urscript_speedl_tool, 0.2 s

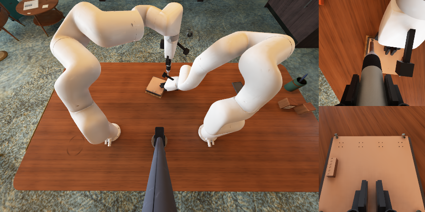R 30 729 512, -71 64 31, 40 0 91, 10. L 61 529 566, 0 100 0, -27 0 -96, 31. Camera 786, 0 91 42, 100 0 0

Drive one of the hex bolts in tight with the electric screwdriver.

speedl(in_tool([0.000, 0.000, 0.000, 0.00, 0.00, 0.00]), a=5) # right
rq_move(226) # right
speedl(in_tool([0.000, 0.000, 0.000, 0.00, 0.00, 0.00]), a=5) # left
rq_move(255) # left
